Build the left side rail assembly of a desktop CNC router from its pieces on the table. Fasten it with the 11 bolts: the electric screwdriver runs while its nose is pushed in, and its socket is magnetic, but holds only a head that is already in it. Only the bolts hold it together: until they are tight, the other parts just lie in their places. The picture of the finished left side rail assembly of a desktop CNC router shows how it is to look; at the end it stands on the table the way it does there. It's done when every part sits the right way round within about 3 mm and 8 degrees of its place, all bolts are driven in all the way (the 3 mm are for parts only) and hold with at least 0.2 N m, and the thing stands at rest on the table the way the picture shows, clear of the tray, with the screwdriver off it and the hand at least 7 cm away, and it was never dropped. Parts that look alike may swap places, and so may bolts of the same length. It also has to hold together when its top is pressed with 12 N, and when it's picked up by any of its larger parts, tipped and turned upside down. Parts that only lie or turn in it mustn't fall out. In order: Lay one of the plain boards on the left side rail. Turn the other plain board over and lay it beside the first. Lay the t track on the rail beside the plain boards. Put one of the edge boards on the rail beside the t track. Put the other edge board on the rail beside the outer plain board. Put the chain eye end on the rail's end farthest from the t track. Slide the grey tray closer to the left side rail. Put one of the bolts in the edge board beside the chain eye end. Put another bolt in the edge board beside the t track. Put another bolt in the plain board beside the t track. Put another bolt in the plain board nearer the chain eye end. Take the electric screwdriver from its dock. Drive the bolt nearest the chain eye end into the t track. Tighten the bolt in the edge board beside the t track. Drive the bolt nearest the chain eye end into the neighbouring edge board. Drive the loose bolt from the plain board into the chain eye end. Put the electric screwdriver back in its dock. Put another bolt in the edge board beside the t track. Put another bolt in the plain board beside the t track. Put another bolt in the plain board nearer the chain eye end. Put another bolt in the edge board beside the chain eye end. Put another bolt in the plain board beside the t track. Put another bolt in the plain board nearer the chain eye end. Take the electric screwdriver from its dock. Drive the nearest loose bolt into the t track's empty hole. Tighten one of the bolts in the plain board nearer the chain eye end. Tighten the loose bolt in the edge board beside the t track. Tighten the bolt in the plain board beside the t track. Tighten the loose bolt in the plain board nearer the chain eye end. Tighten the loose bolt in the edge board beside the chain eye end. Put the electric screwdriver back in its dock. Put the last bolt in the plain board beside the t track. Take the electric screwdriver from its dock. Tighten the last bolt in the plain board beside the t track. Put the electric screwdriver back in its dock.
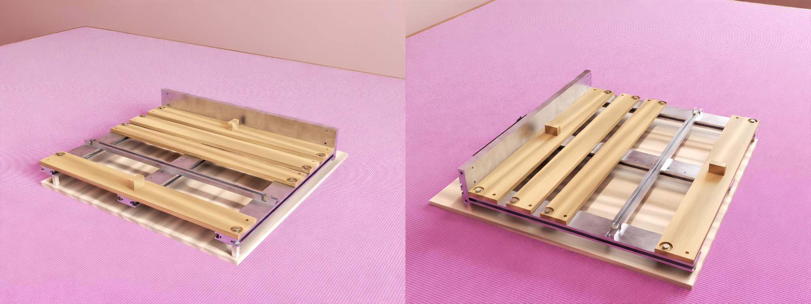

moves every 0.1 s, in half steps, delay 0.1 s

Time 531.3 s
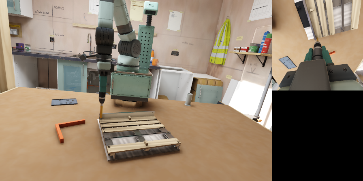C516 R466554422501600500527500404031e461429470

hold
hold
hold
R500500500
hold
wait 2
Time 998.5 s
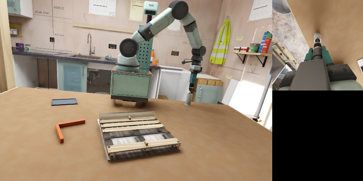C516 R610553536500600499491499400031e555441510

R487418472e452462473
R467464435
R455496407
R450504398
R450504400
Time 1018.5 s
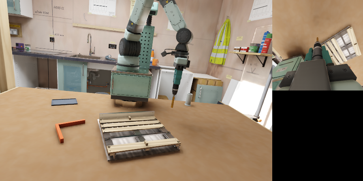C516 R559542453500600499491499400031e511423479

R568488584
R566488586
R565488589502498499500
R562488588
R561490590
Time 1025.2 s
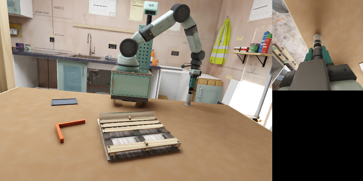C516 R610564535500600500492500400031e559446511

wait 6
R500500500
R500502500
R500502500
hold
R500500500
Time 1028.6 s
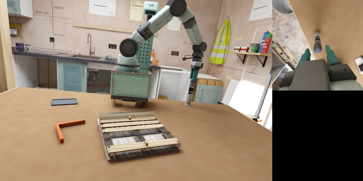C516 R610547536501600500492500400055e551438510

R500464500
R501474498
R499486498e497498490
R500492500
hold
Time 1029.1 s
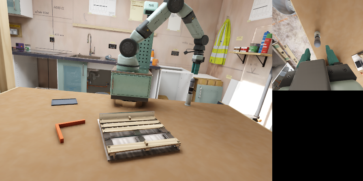C516 R610538535500600500492500400055e547434509

hold
hold
hold
hold
hold
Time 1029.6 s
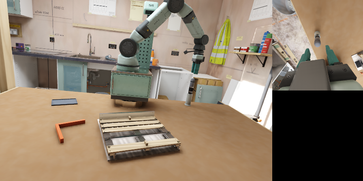C516 R610538535500600500492500400055e547434508

hold
hold
hold
hold
hold
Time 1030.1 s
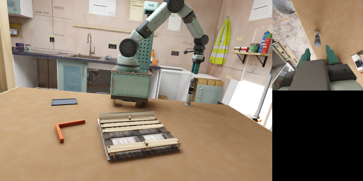C516 R610538535500600500492500400055e547434508

done
